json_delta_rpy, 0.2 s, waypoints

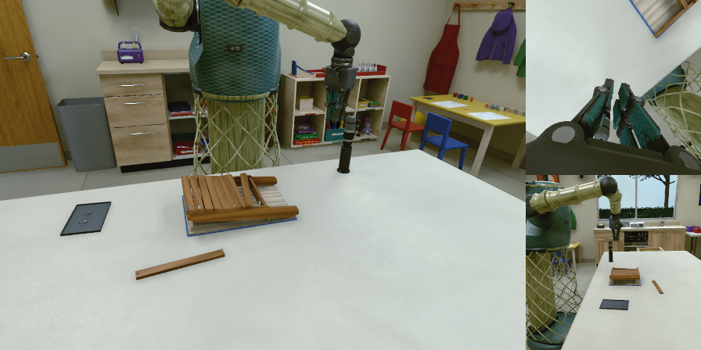R 491 316 241, -1 0 -100, -75 -66 1, 12. Base. Camera 1463 4 517, -89 8 -45, 8 100 2

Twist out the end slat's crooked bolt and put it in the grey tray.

{"arm": {"position": {"x": 18.3, "y": -18.8, "z": -9.0}, "rotation": {"roll": 0.0, "pitch": -0.3, "yaw": -16.9}}}
